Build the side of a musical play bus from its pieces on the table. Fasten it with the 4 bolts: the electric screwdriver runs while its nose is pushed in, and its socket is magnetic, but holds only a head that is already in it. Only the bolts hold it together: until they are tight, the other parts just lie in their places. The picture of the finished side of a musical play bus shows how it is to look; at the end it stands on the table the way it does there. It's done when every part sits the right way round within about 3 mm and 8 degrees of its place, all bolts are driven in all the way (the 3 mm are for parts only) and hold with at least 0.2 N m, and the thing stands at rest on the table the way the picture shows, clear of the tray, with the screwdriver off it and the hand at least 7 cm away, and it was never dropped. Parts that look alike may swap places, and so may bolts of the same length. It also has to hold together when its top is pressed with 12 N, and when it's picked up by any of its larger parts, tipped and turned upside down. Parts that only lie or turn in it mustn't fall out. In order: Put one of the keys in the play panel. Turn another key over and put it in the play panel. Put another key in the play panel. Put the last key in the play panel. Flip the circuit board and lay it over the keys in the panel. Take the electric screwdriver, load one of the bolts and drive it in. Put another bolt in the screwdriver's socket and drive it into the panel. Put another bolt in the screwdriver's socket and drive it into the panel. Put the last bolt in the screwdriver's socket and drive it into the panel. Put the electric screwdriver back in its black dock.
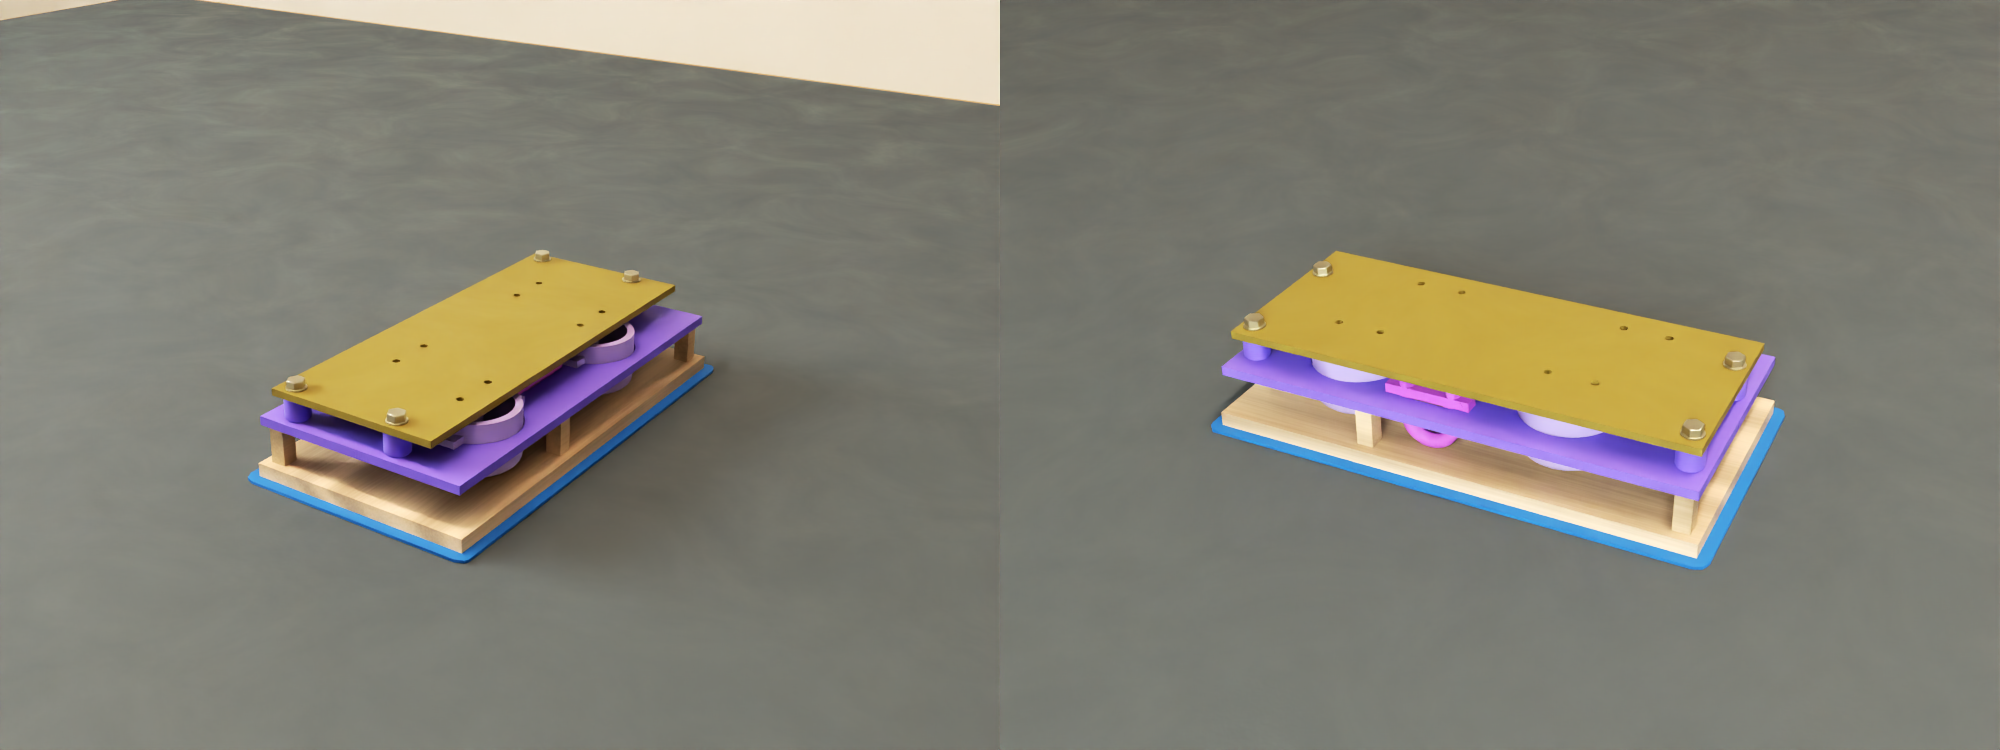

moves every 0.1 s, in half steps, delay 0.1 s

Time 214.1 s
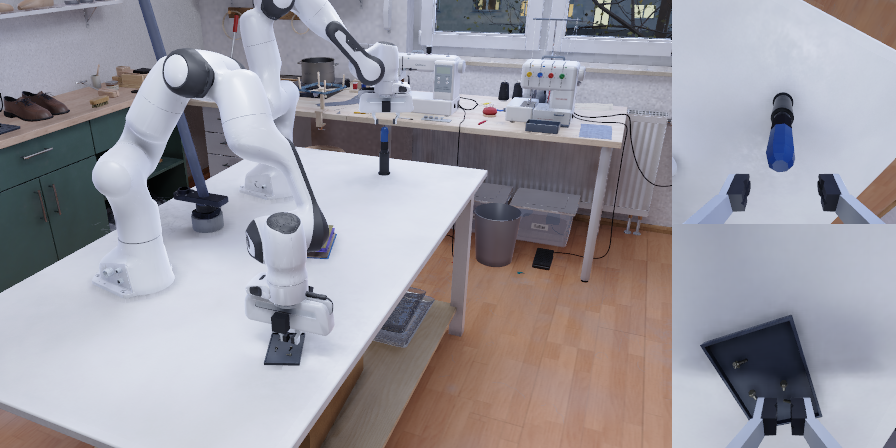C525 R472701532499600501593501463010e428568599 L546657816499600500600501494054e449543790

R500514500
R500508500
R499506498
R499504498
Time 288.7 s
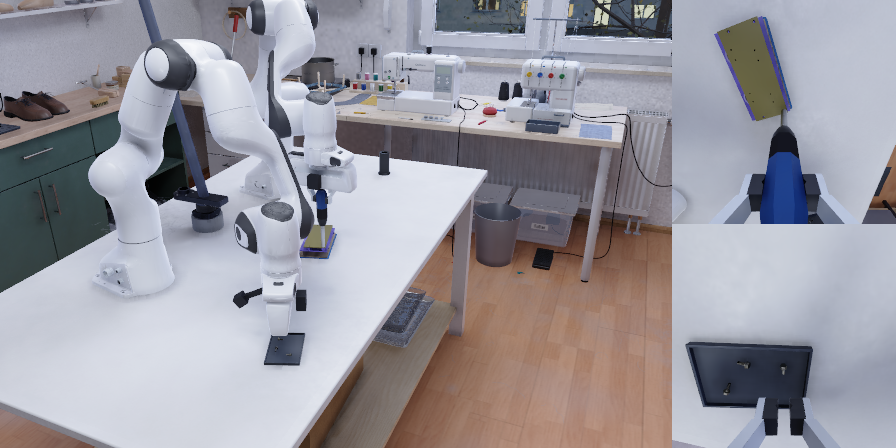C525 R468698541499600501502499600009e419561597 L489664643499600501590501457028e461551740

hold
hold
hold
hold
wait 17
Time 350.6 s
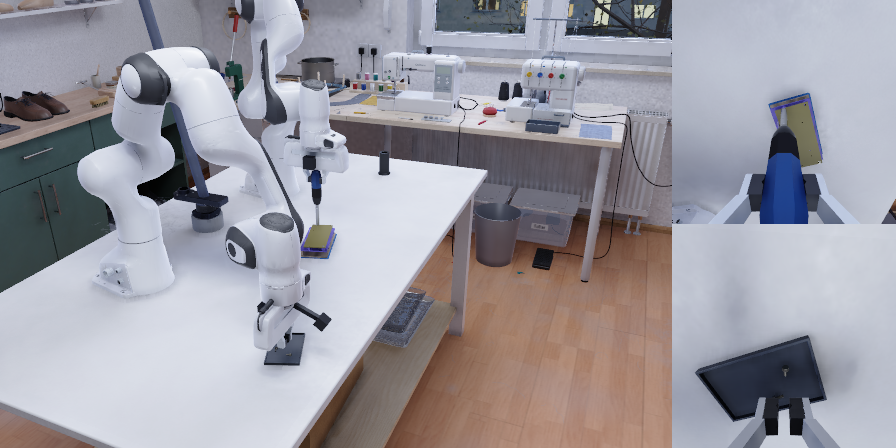C525 R469699528499600500462500408008e413563580 L484663680499600499590501457028e449542768

hold
L500508500
hold
hold
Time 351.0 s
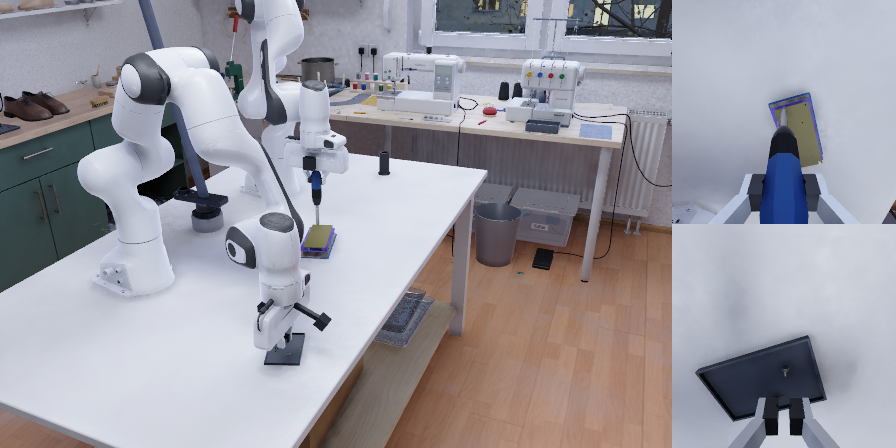C525 R469699528499600500462500408008e413563580 L484664680498600499590501457028e449542768

hold
hold
hold
hold
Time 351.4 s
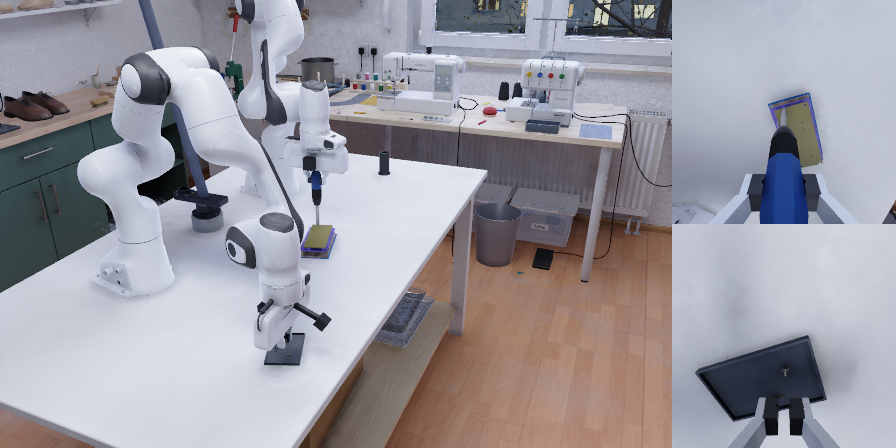C525 R469699528499600500462500408008e413563580 L484664680499600499590501457028e449542768

hold
hold
hold
hold
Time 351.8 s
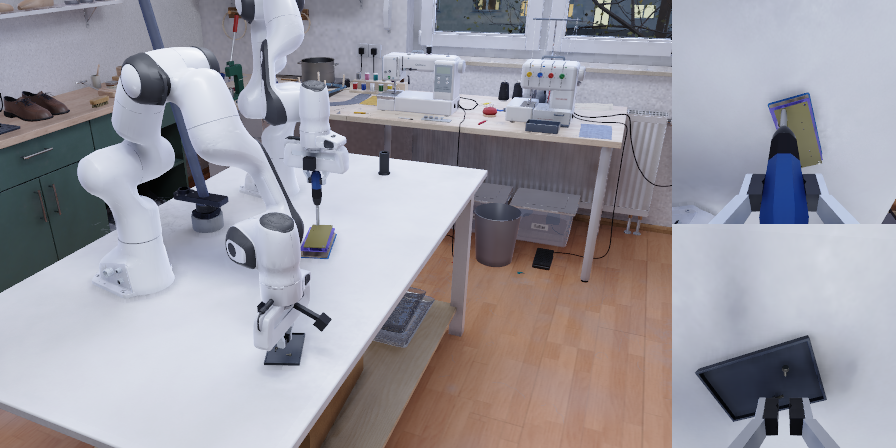C525 R469699528499600500462500408008e413563580 L484664680499600499590501457028e449542768

hold
hold
hold
hold
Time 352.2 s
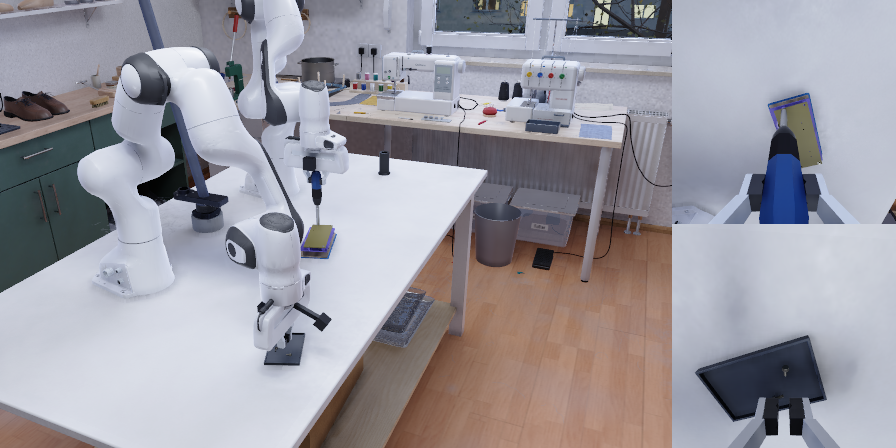C525 R469699528499600500462500408008e413563580 L484664680499600499590500457028e449542768

hold
hold
hold
L499506503500500500500
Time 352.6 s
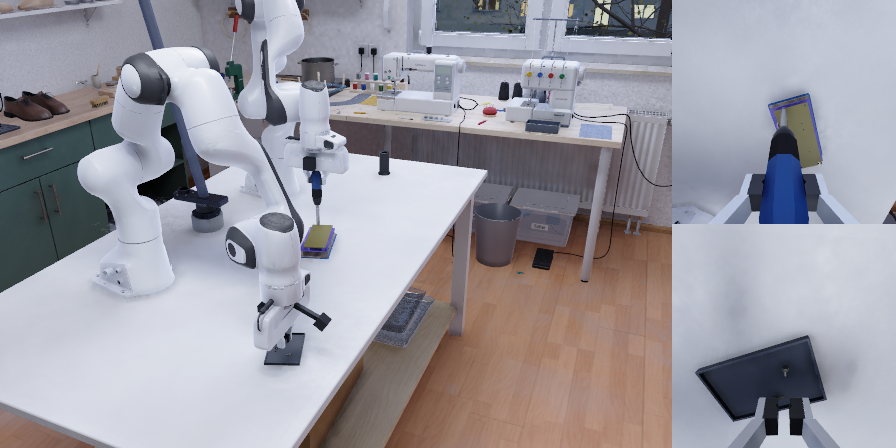C525 R469699528499600500462500408008e413563580 L484664680499600499590500457028e449542768

hold
hold
hold
hold
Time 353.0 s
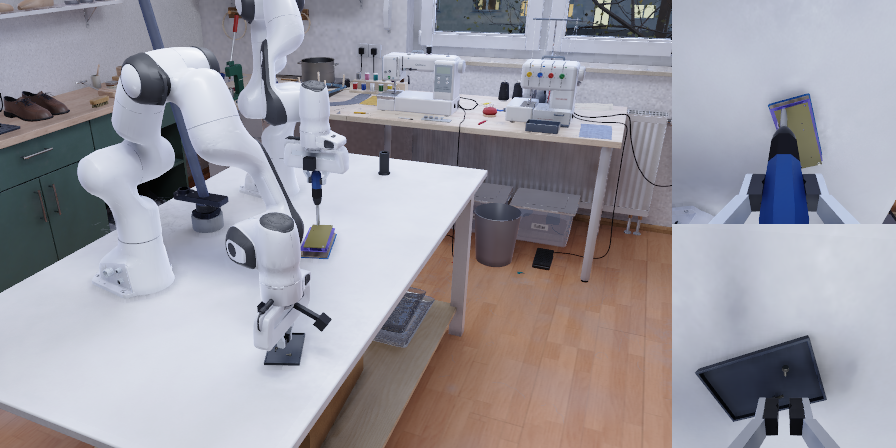C525 R469699528499600500462500408008e413563580 L484664680499600499591500457028e449542768

L501506502
hold
hold
hold
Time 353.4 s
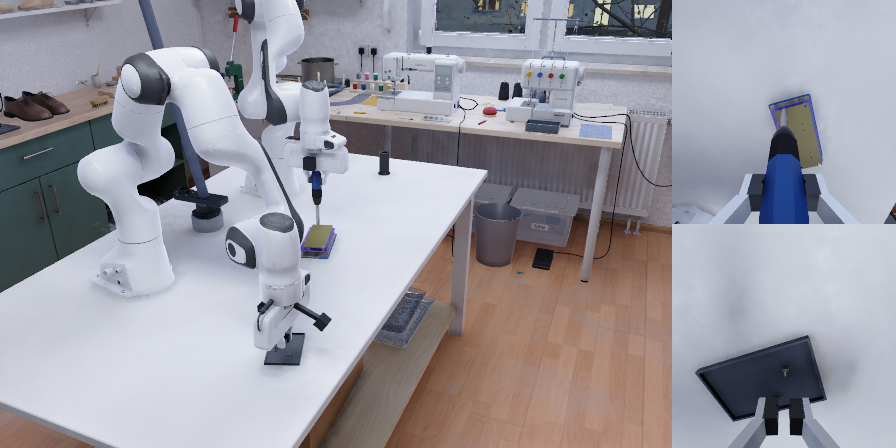C525 R469699528499600500462500408008e413563580 L484664680499600500591500458028e449542767

hold
hold
hold
hold
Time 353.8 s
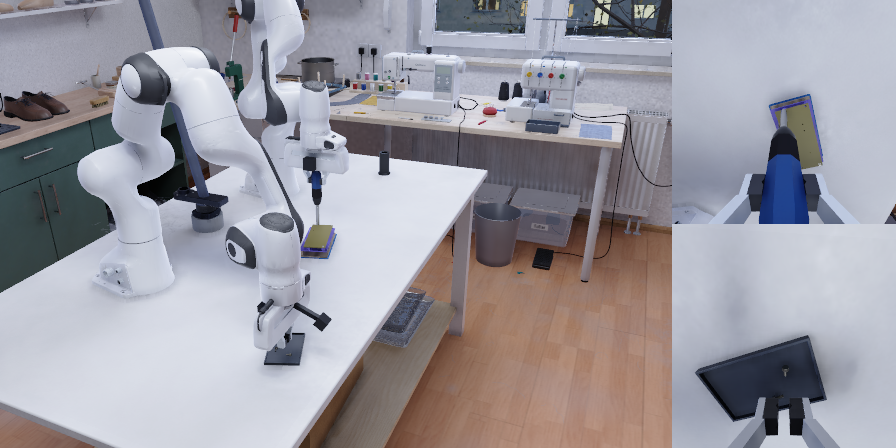C525 R469699528499600500462500408008e413563580 L484664680499600500591501458028e449542767

hold
hold
hold
hold
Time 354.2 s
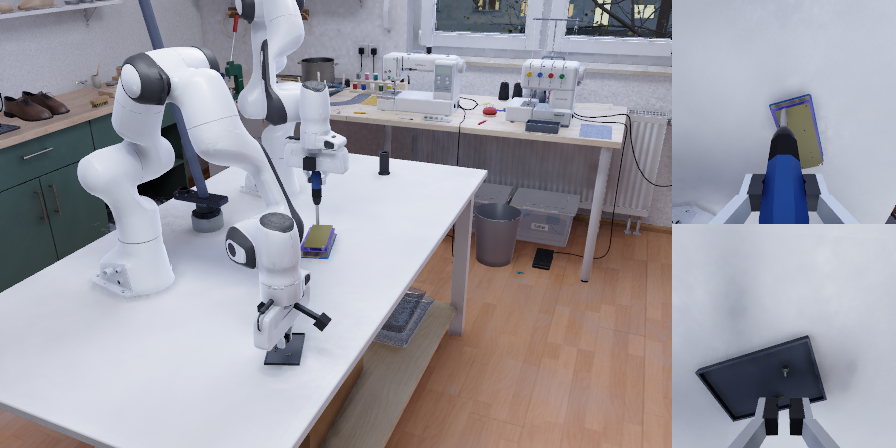C525 R469699528499600500462500408008e413563580 L484664680499600500591501458028e449542767

hold
hold
hold
hold
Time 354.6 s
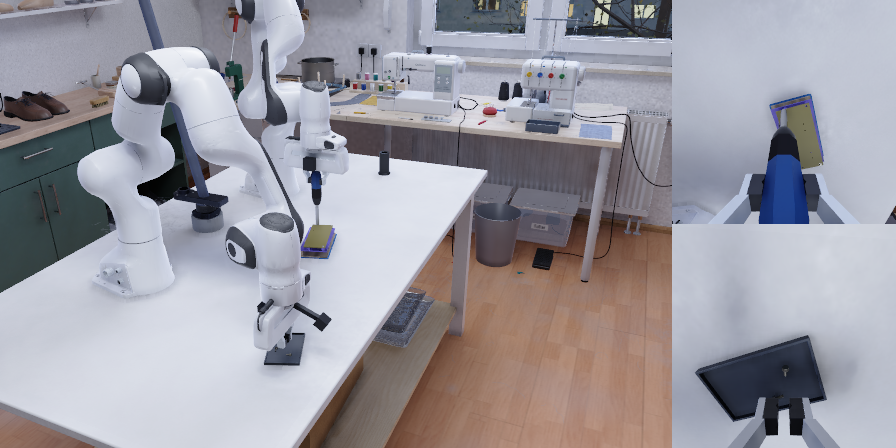C525 R469699528499600500462500408008e413563580 L484664681499600500591501458028e449542767

hold
hold
hold
hold
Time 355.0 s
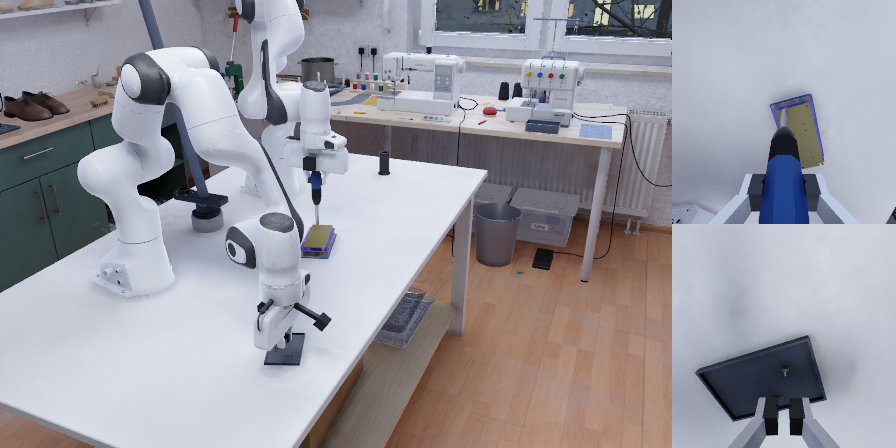C525 R469699528499600500462500408008e413563580 L484664681498600500590502457028e449542767

hold
hold
hold
hold
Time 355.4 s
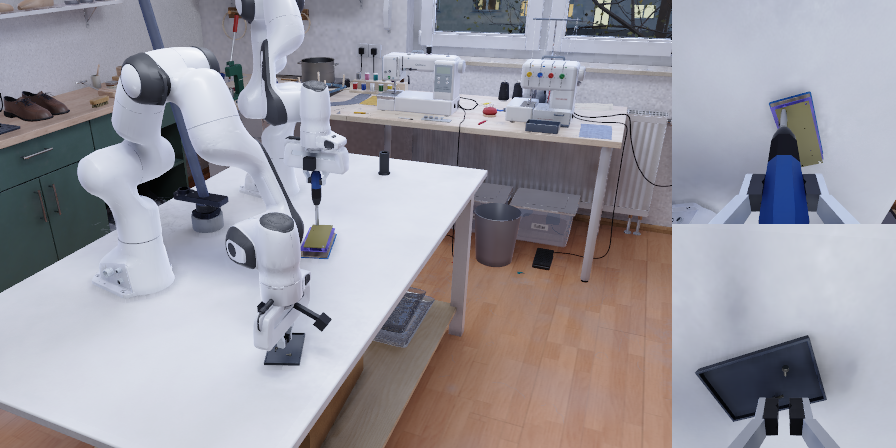C525 R469699528499600500462500408008e413563580 L484664680498600499590502457028e449542768

hold
hold
hold
hold
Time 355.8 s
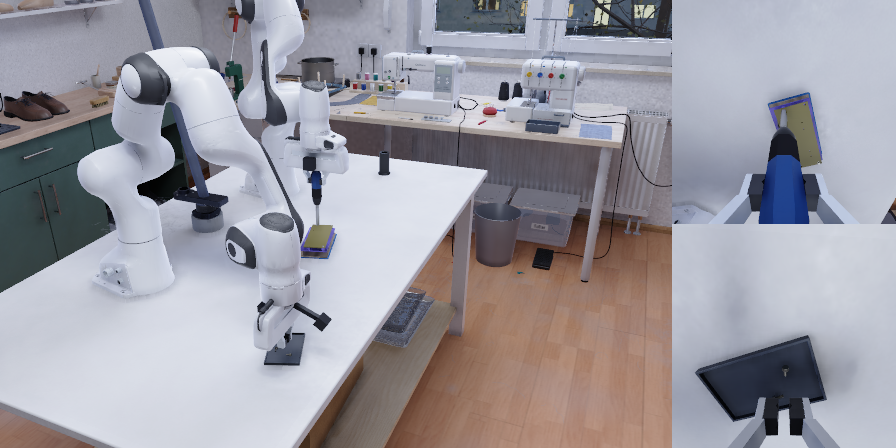C525 R469699528499600500462500408008e413563580 L484664680498600499590501457028e449542768

L502506499
L499504498
hold
hold
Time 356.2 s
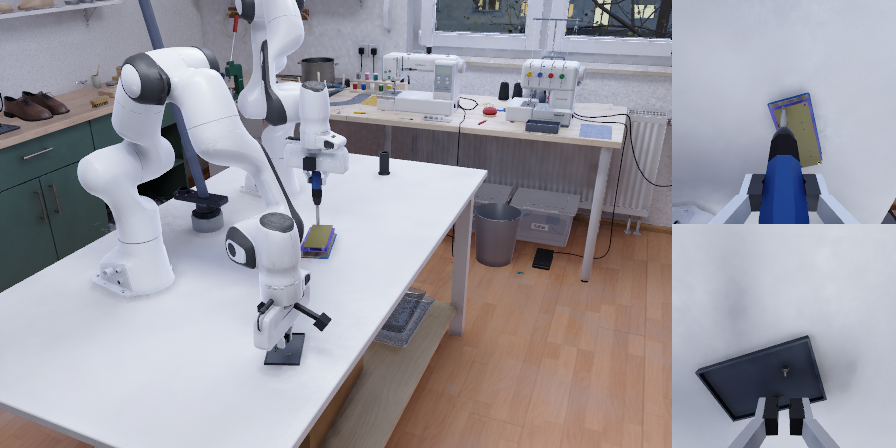C525 R469699528499600500462500408008e413563580 L484664680499600499590501457028e449542767

hold
hold
L498506501
hold
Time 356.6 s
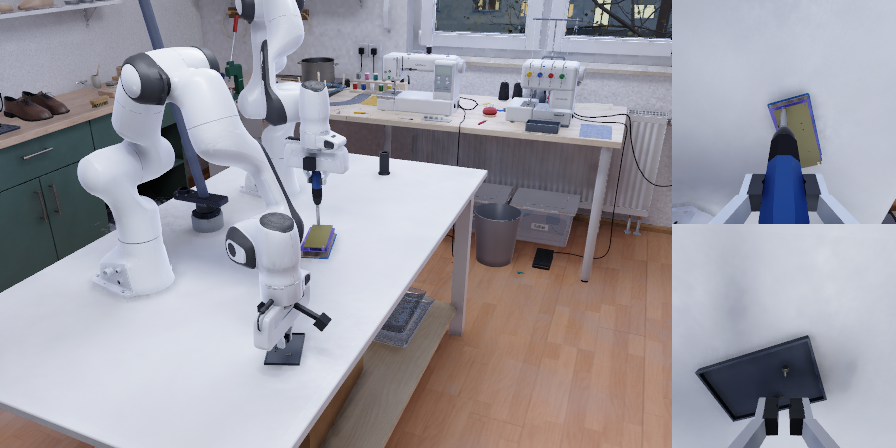C525 R469699528499600500462500408008e413563580 L484664680499600499591500458028e449542768

hold
hold
hold
hold
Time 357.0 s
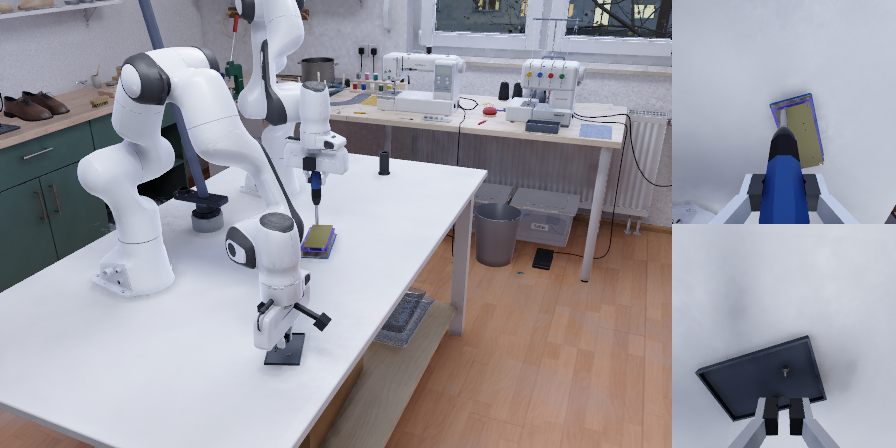C525 R469699528499600500462500408008e413563580 L484664681498600500590501457028e449542767

hold
hold
hold
hold
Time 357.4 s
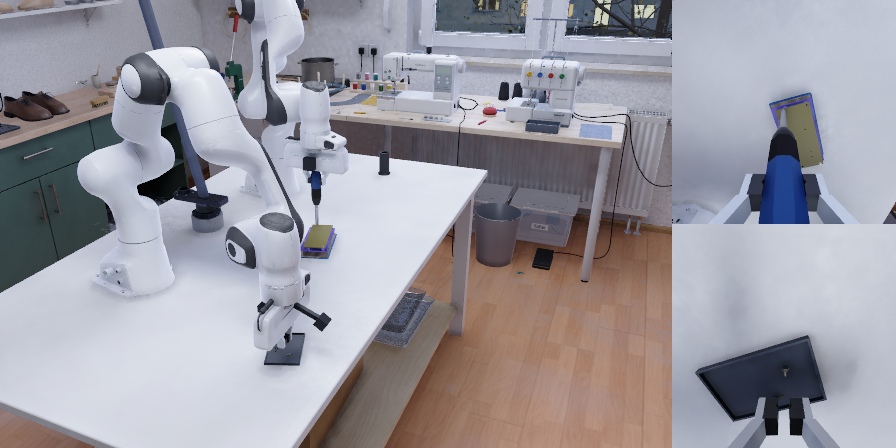C525 R469699528499600500462500408008e413563580 L484664681498600500590501457028e449542767

hold
hold
hold
hold
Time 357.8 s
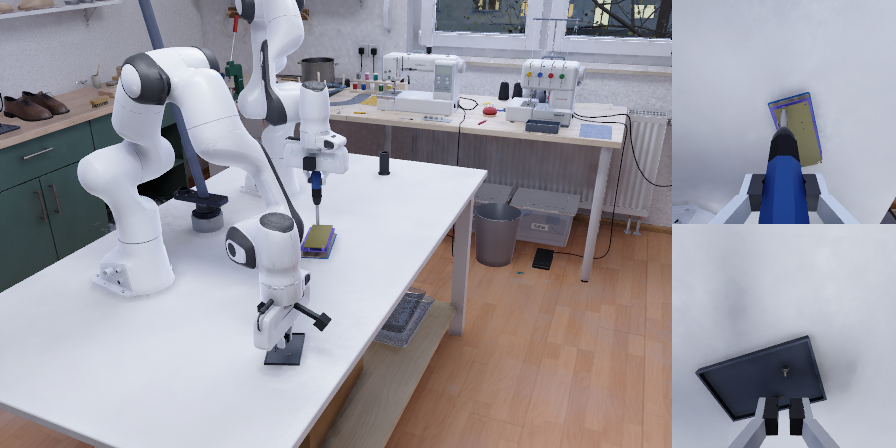C525 R469699528499600500462500408008e413563580 L484664680499600498590501457028e449542768

hold
hold
hold
hold
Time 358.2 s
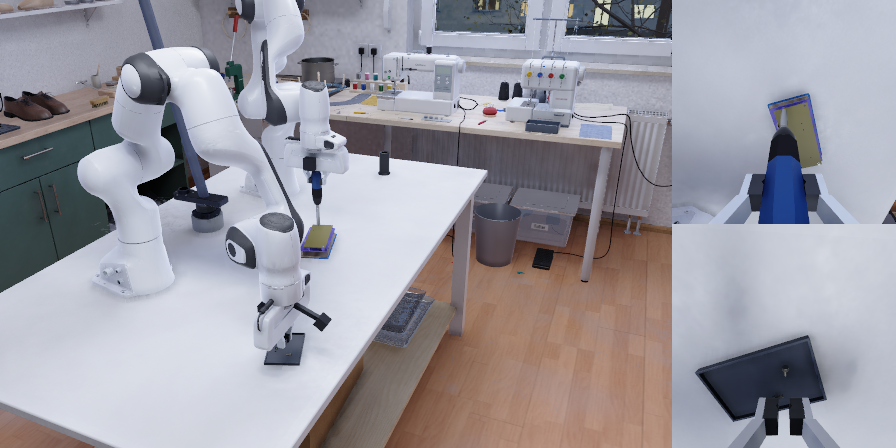C525 R469699528499600500462500408008e413563580 L484664680499600499591500457028e449542767

hold
hold
hold
hold
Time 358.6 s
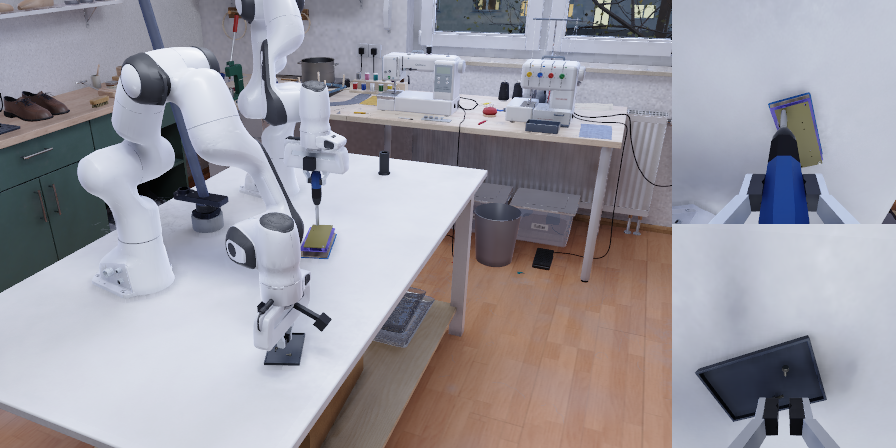C525 R469699528499600500462500408008e413563580 L484664680498600499590501457028e449542767

hold
hold
hold
hold
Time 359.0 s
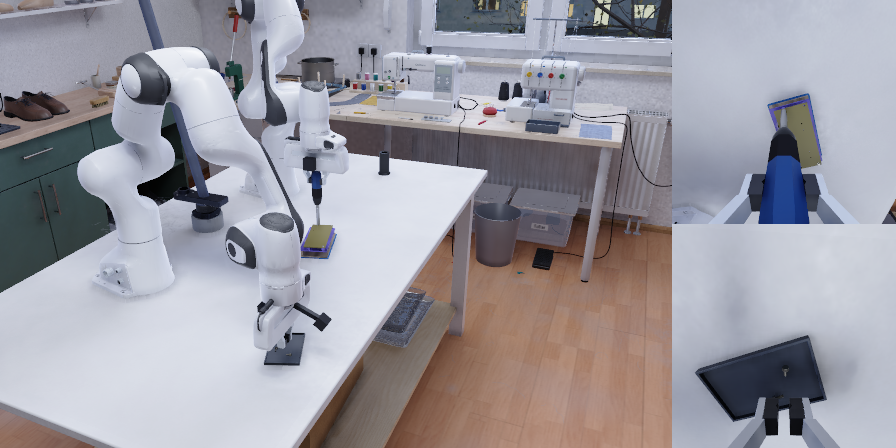C525 R469699528499600500462500408008e413563580 L484664680499600499591500457027e449542767

hold
hold
hold
hold
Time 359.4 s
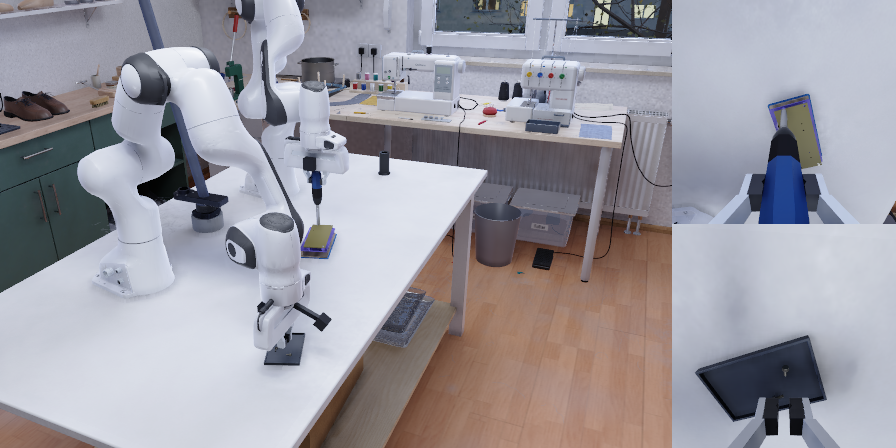C525 R469699528499600500462500408008e413563580 L484664680499600499591500457028e449542767

hold
hold
hold
hold
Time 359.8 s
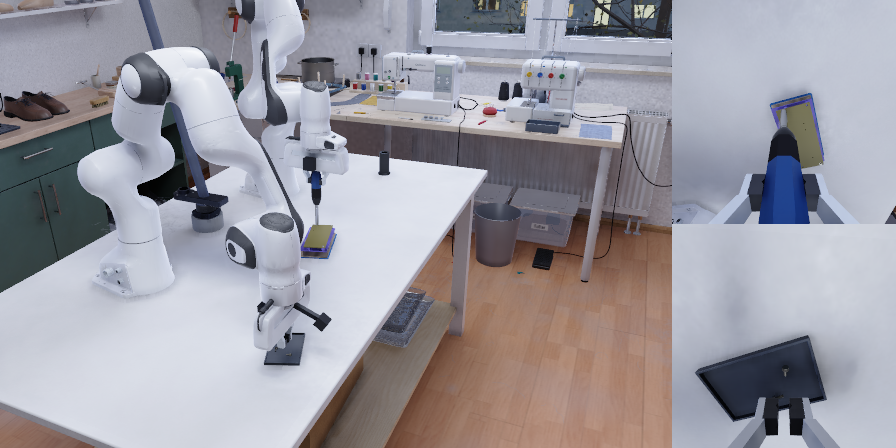C525 R469699528499600500462500408008e413563580 L484664681498600500590501457028e449542767

hold
hold
hold
hold
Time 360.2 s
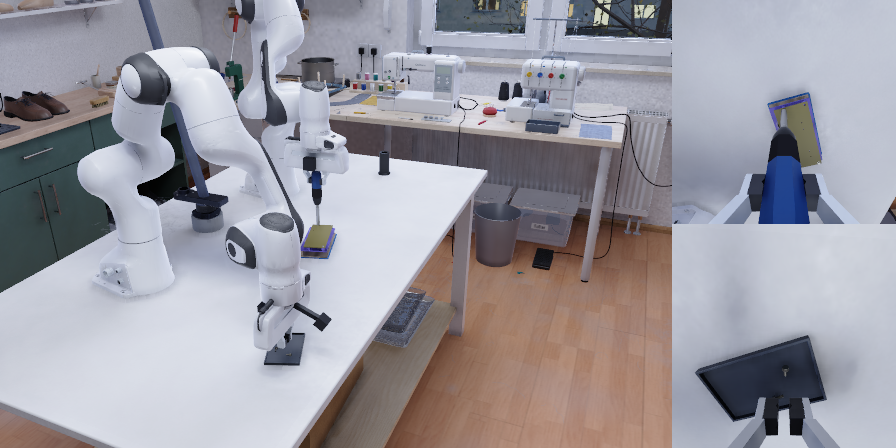C525 R469699528499600500462500408008e413563580 L484664680499600498590500457028e449542768

hold
hold
hold
hold
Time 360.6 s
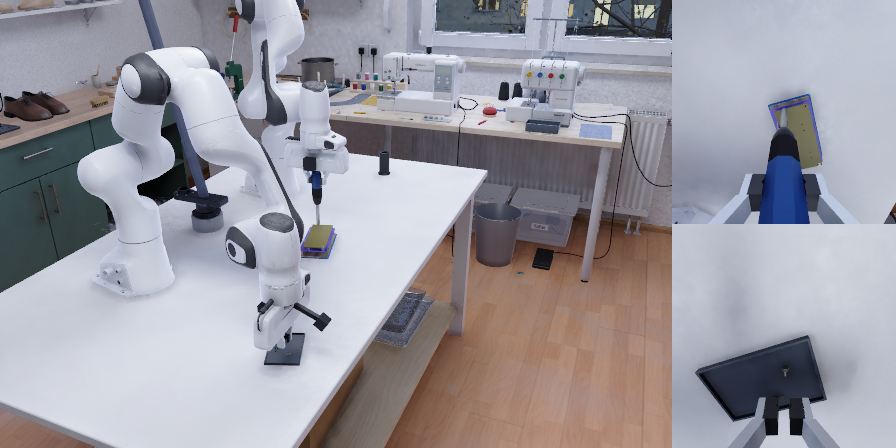C525 R469699528499600500462500408008e413563580 L484664680499600500590500457028e449542767

hold
hold
hold
hold
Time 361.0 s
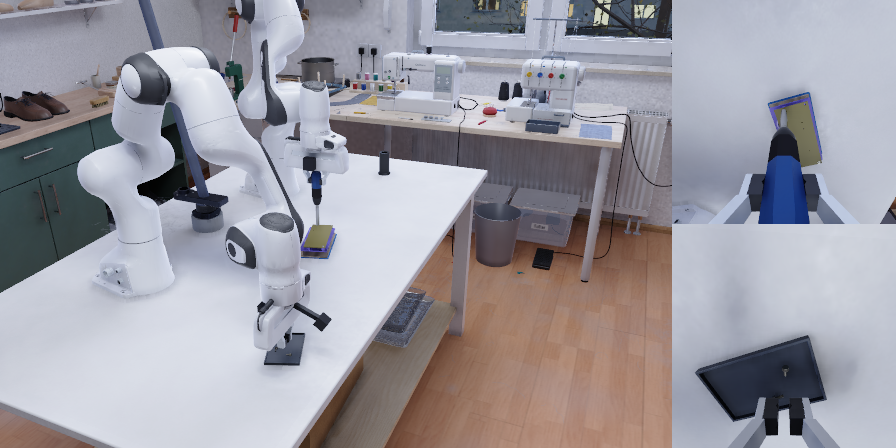C525 R469699528499600500462500408008e413563580 L484664680498600498590501457028e449542768

hold
hold
hold
hold
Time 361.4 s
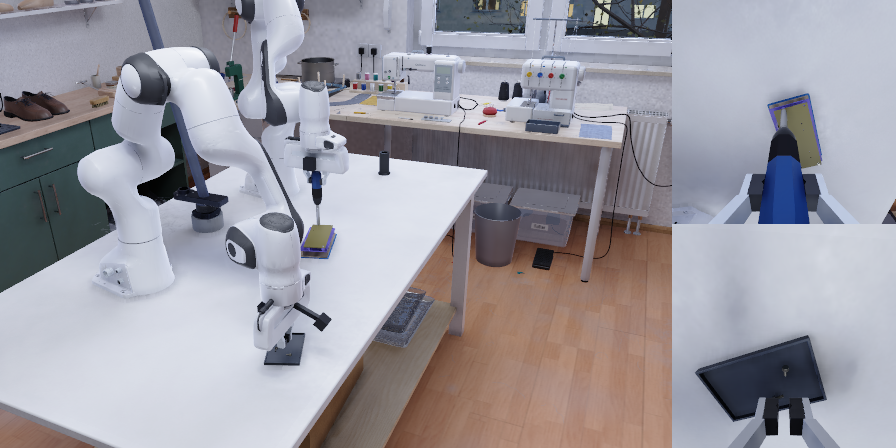C525 R469699528499600500462500408008e413563580 L484664680500600499591500457028e449542767

hold
hold
hold
hold
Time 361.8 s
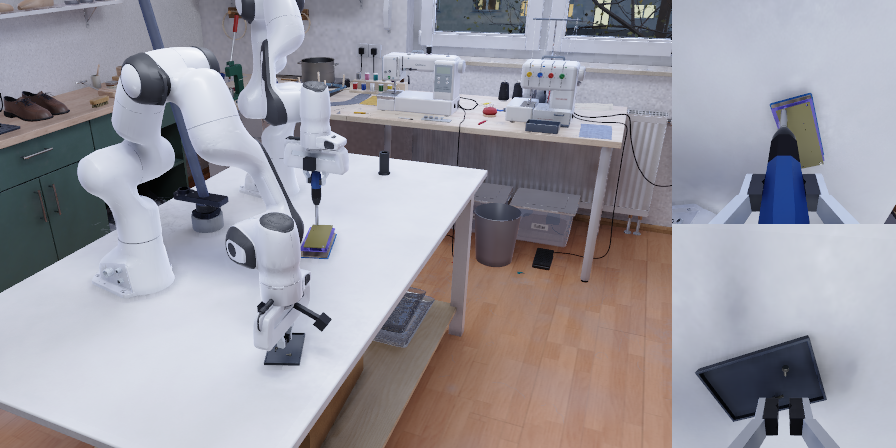C525 R469699528499600500462500408008e413563580 L484664681498600500590502457028e449542767

hold
hold
hold
hold
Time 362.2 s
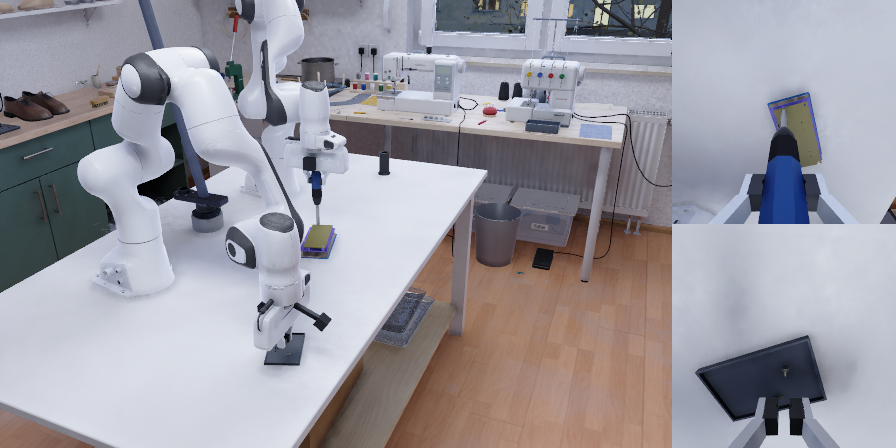C525 R469699528499600500462500408008e413563580 L484664680499600498590500457028e449542768

hold
hold
hold
hold
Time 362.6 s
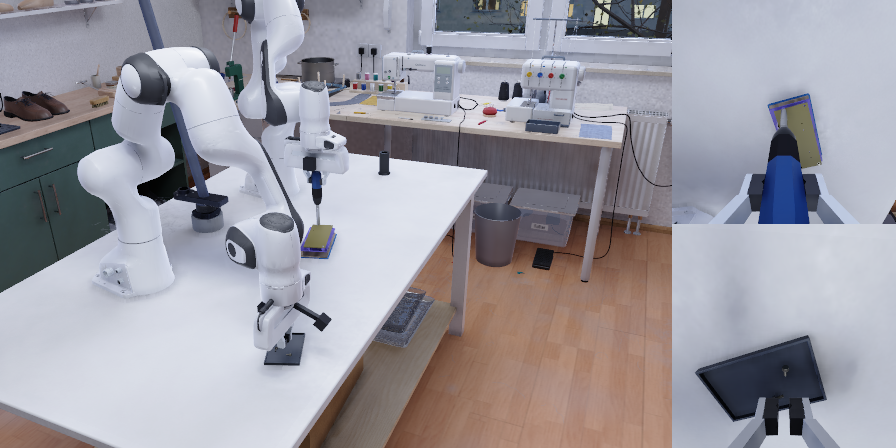C525 R469699528499600500462500408008e413563580 L484664680499600499591500457028e449542767

hold
hold
hold
hold
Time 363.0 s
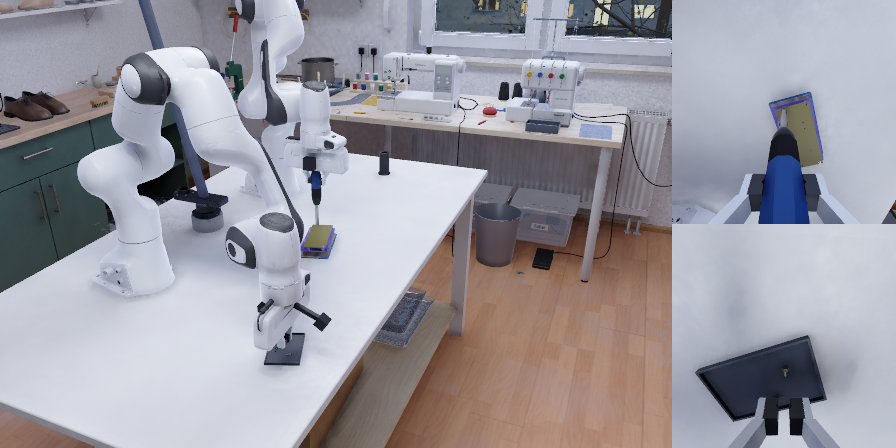C525 R469699528499600500462500408008e413563580 L484664680498600499590502457028e449542767

hold
hold
hold
hold
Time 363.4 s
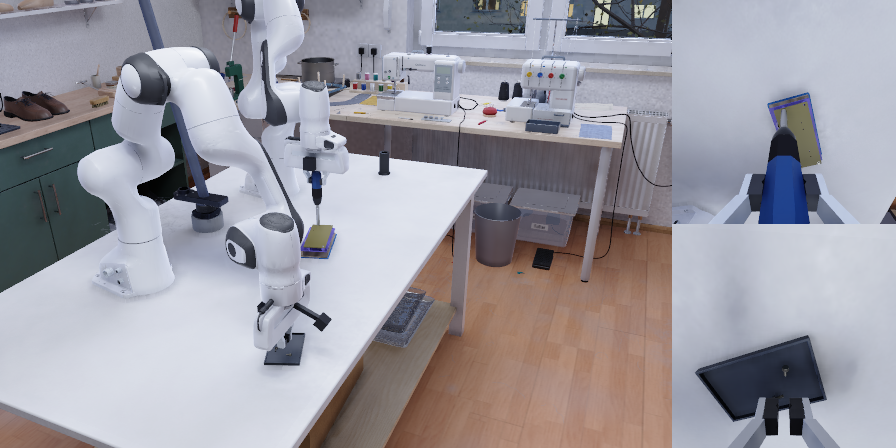C525 R469699528499600500462500408008e413563580 L484664680499600498590500457028e449542768

hold
hold
hold
hold
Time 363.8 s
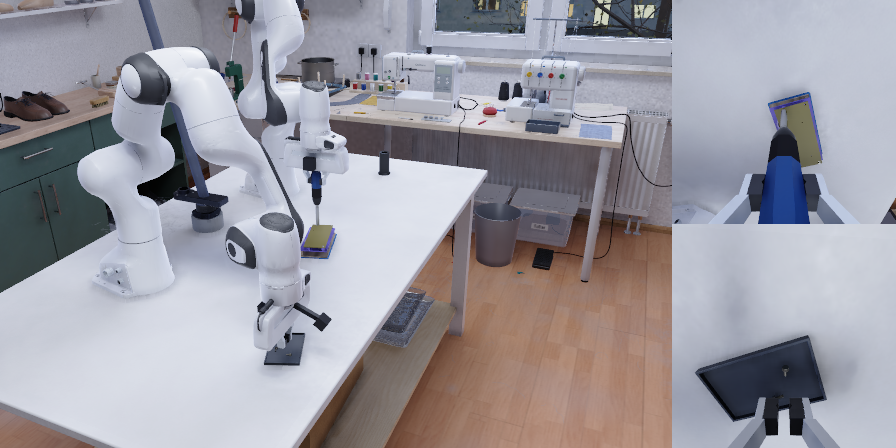C525 R469699528499600500462500408008e413563580 L484664680499600498590500457028e449542768

hold
hold
hold
hold
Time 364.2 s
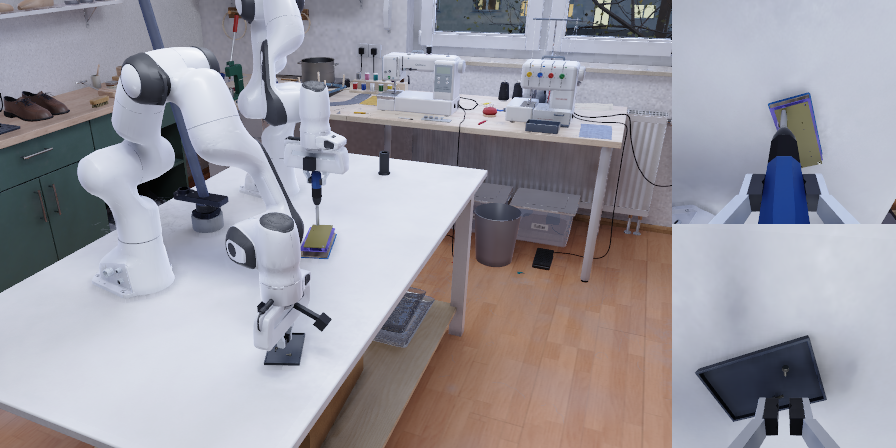C525 R469699528499600500462500408008e413563580 L484664680499600499590501457028e449542767

hold
hold
hold
hold
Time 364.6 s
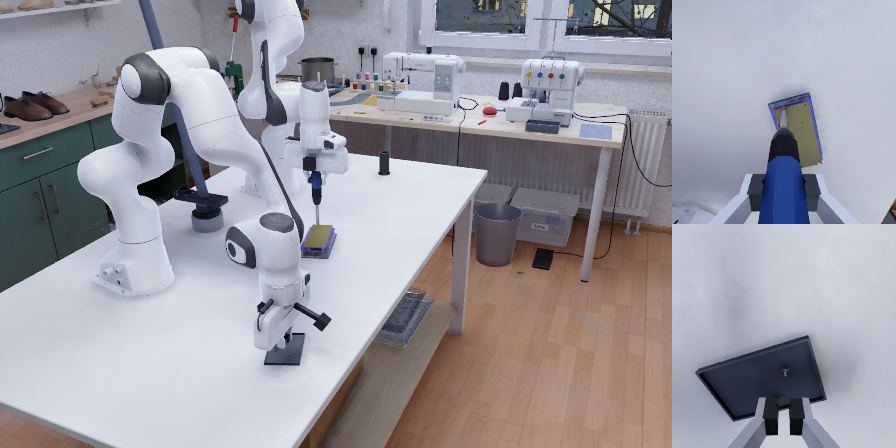C525 R469699528499600500462500408008e413563580 L484664680499600499590500457028e449542767

hold
hold
hold
hold
